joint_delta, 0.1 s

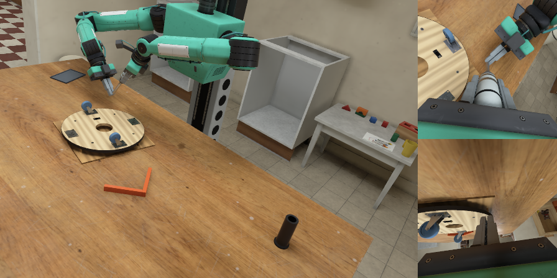R joints 62 56 -75 121 -84 52 -35, 474 -101 82, 0 71 -71, -100 0 1, 2. L joints 110 34 -109 119 -73 42 24, 473 -13 191, 1 -56 -83, -82 -48 32, 35. Torso joints 541. Base. Camera 1305 999 752, -71 -47 -52, -63 75 19

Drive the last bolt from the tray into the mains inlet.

R500500501500502499499499 L499500500498500501498465 B500500500
